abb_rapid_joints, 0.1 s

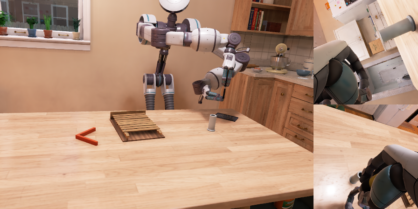R joints 107 6 -87 78 57 -104 106, 779 137 274, -13 3 -99, 77 -62 -12, 20, tips 22 39 153, 34 78 154, 9 81 154. L joints 86 37 -104 106 -36 -82 32, 783 135 166, 77 63 -7, -64 75 -18, 0, tips 25 -49 133, 28 -65 136, 9 -56 78. Torso joints 490. Base. Camera 2050 -702 539, -91 30 -29, 29 96 8
T_ROB_R: MoveAbsJ [106.9,5.7,-86.8,77.8,56.9,-104.3,105.7], vmax, fine, tool0;
T_ROB_R: g_MoveTo 20.4;
T_ROB_R: Set_thumb [22.2,38.7,152.6];
T_ROB_R: Set_index [34.0,78.3,154.2];
T_ROB_R: Set_middle [9.1,80.5,153.7];
T_ROB_L: MoveAbsJ [86.0,37.4,-103.6,106.1,-36.1,-81.6,32.2], vmax, fine, tool0;
T_ROB_L: g_MoveTo 0.0;
T_ROB_L: Set_thumb [24.9,-49.4,133.2];
T_ROB_L: Set_index [27.9,-65.1,135.5];
T_ROB_L: Set_middle [8.9,-56.0,78.4];
Set_torso [490.0];
Set_base [0.0,0.0,0.0];

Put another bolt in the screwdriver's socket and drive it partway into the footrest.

T_ROB_R: MoveAbsJ [106.7,5.9,-86.8,78.2,56.7,-104.2,105.8], vmax, fine, tool0;
T_ROB_R: g_MoveTo 5.4;
T_ROB_R: Set_thumb [22.3,62.3,144.6];
T_ROB_R: Set_index [31.8,69.9,152.4];
T_ROB_R: Set_middle [8.6,66.7,148.1];
T_ROB_L: MoveAbsJ [86.0,37.4,-103.6,106.2,-36.1,-81.6,32.2], vmax, fine, tool0;
T_ROB_L: Set_thumb [25.2,-53.0,131.7];
T_ROB_L: Set_index [28.5,-61.7,133.7];
T_ROB_L: Set_middle [8.9,-56.2,78.3];
Set_base [0.0,0.1,0.0];
